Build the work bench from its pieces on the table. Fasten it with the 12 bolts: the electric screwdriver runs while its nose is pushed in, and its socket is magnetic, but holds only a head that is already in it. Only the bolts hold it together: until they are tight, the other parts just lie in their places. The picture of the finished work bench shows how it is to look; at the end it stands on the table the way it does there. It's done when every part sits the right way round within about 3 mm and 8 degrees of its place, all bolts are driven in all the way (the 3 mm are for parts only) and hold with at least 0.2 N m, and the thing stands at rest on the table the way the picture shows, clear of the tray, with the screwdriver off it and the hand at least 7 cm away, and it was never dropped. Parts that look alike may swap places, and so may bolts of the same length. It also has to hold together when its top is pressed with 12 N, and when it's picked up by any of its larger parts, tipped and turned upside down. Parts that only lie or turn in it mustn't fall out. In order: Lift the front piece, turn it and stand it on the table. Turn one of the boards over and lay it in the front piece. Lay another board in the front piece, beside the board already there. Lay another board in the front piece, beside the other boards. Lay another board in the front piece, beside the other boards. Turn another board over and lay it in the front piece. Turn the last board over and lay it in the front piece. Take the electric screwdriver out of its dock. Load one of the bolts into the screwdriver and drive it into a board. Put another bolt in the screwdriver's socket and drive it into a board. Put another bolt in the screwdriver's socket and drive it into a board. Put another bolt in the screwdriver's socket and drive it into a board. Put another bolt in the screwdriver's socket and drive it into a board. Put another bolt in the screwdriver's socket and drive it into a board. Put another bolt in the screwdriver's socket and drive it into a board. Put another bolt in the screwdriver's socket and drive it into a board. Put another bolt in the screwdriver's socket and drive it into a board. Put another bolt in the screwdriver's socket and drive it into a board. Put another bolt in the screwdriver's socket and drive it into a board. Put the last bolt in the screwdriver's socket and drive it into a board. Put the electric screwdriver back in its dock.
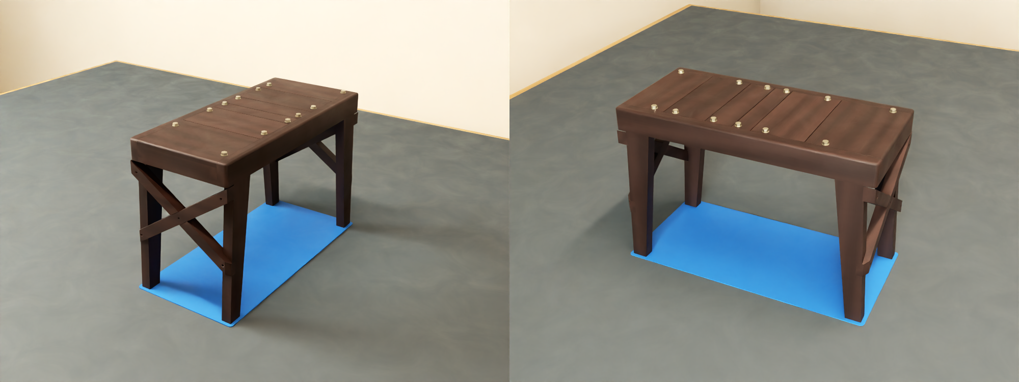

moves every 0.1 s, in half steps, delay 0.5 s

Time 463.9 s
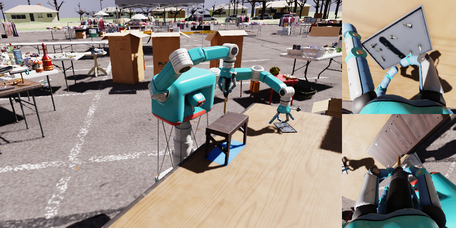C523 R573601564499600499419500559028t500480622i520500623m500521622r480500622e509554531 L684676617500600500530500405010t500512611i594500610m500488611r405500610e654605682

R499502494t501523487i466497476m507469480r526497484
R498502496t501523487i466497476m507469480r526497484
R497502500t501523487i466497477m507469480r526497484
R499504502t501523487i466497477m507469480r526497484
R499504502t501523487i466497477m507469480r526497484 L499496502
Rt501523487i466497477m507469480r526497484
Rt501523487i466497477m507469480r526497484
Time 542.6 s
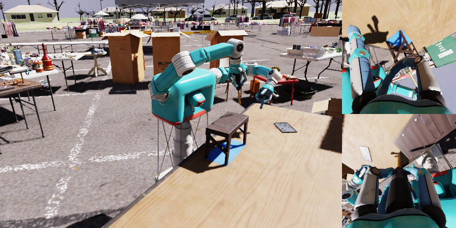C523 R585593564514598514421503561028t500480622i520500623m500521622r480500622e512556531 L640636603451571450583522449000t500504611i590500613m500495611r409500613e651601701

R468514486t501523487i466500477m504468479 L539536508539450491500t500502500i503500497
R478514494499500502500t501523487m504468479 L541538508534446490500i504500497
R487512498t501523487m504468479 L542538506531444491500t500501500m500498500
R494508501t501523487m504468479 L543538509527442490500
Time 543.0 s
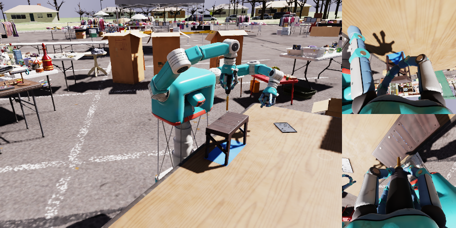C523 R571596557501600500419500559028t500480622i520500623m500521622r480500622e505554529 L649644605468589467595529487004t500509611i592500613m500491611r405500609e652598694

R499502502t501523487m504468479 L543540509524440490500t500501500
Rt501523487m504468479 L544540507521440491500
Rt501523487m504468479 L542540506516440492500
Rt501523487m504468479 L544542507512440494500
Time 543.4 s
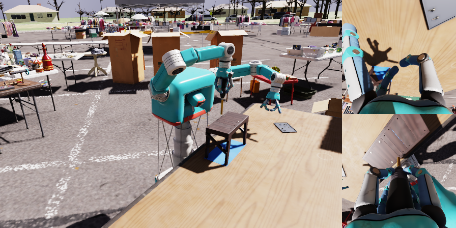C523 R566600554499600498419500559028t500480622i520500623m500521622r480500622e501555526 L658653607484597483593521531008t500511611i595500609m500489611r404500608e653597687

Rt501523487m504468479 L545542510509440494500
Rt501523487m504468479 L543540509508440496500
Rt501523487m504468479 L539536508505446496500
Rt501523487m504468479 L532532506502456497500
